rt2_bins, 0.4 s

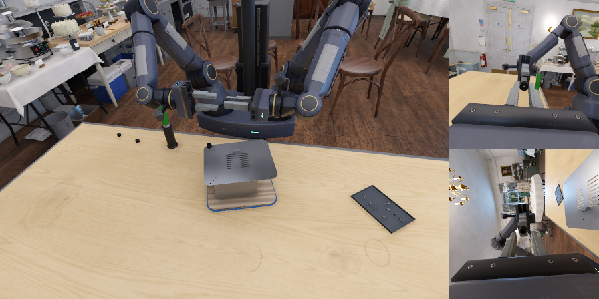R 410 -27 298, 0 100 0, 0 0 -100, 30. L 412 24 300, 0 -100 0, -100 0 0, 18. Camera 1000 199 657, -71 -25 -66, -26 96 -8

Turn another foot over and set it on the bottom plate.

0 129 138 129 128 128 128 185 128 128 128 128 128 128 227
